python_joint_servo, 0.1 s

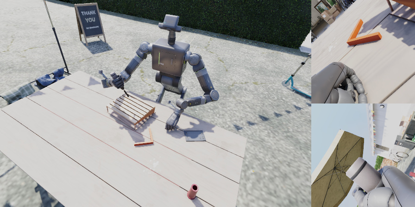R joints 34 26 -10 86 141 -62 25, 494 -146 361, -43 76 50, 90 42 12, 0, tips 37 65 102, 20 35 72, 6 33 72, -9 29 68, -21 28 67. L joints 22 42 -35 109 26 -62 30, 475 217 -7, 5 -1 -100, -98 21 -5, 0, tips 18 -40 104, 19 -55 105, 7 -44 69, -10 -40 61, -21 -39 56. Torso joints 270. Base. Camera 1292 431 948, -70 -29 -65, -43 90 5
right.servo_j([0.592, 0.445, -0.178, 1.498, 2.455, -1.079, 0.428])
right.gripper.move(0.000)
right.move_thumb(0.037, 0.065, 0.102)
right.move_index(0.020, 0.035, 0.072)
right.move_middle(0.006, 0.033, 0.072)
right.move_ring(-0.009, 0.029, 0.068)
right.move_little(-0.021, 0.028, 0.067)
left.servo_j([0.382, 0.736, -0.610, 1.910, 0.454, -1.087, 0.527])
left.gripper.move(0.000)
left.move_thumb(0.018, -0.040, 0.104)
left.move_index(0.019, -0.055, 0.105)
left.move_middle(0.007, -0.044, 0.069)
left.move_ring(-0.010, -0.040, 0.061)
left.move_little(-0.021, -0.039, 0.056)
torso.move(0.270)
base.move(0.000, 0.000, 0.000)

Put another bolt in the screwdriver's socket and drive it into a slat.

right.servo_j([0.595, 0.447, -0.179, 1.499, 2.453, -1.079, 0.428])
right.move_thumb(0.034, 0.071, 0.098)
right.move_index(0.022, 0.045, 0.055)
right.move_middle(0.006, 0.042, 0.057)
right.move_ring(-0.010, 0.043, 0.052)
right.move_little(-0.022, 0.039, 0.047)
left.servo_j([0.379, 0.735, -0.612, 1.906, 0.452, -1.086, 0.527])
left.move_thumb(0.018, -0.042, 0.104)
left.move_index(0.019, -0.053, 0.105)
left.move_middle(0.007, -0.044, 0.066)
left.move_ring(-0.010, -0.040, 0.059)
left.move_little(-0.021, -0.039, 0.054)
